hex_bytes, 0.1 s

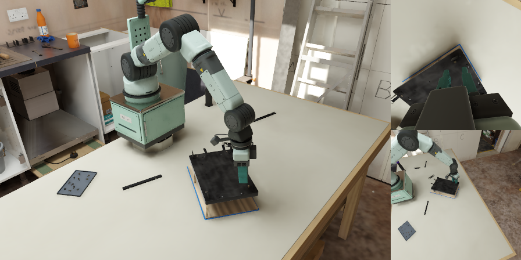R 139 713 923, 9 100 -1, -17 1 -99, 30. Camera 838, -2 50 87, 100 3 0

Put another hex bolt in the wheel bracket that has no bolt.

73081B79782377B81AADE
